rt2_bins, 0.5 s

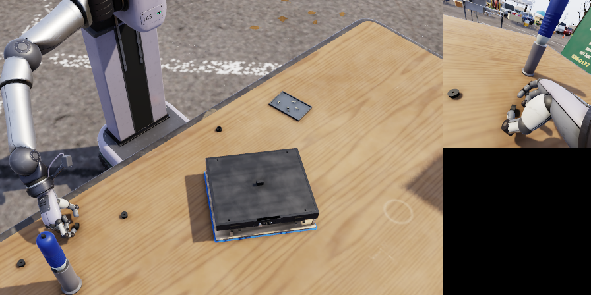R 527 -550 779, 30 43 -85, 77 -63 -5, 20, tips 14 17 90, 14 63 91, 5 37 62, -8 34 55. Base. Camera 1203 -682 1788, -47 43 -77, 66 75 1

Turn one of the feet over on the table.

0 128 128 130 126 129 128 194 128 128 128 128 127 128 128 128 128 128 128 128 128 128 128
